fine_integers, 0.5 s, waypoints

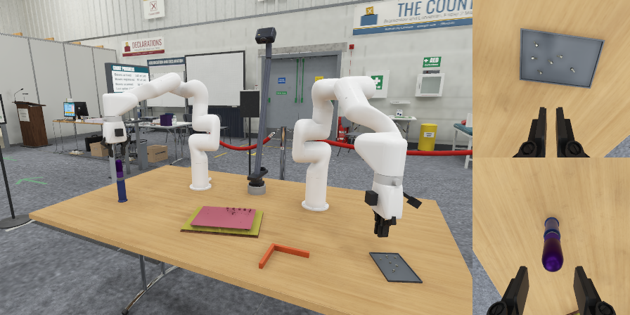R 409 -580 260, 0 0 -100, -96 27 0, 52. L 456 607 130, 0 -1 -100, 87 49 -1, 11. Camera 1371 569 547, -87 -44 -23, -45 89 -1
40894,-58012,26040,19000,-24970,31,5165,45605,60665,12992,15820,27140,-146,1056

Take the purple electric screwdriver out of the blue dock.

40896,-58012,26040,19002,-24973,26,5164,46193,63992,12417,13141,28527,-20,1055
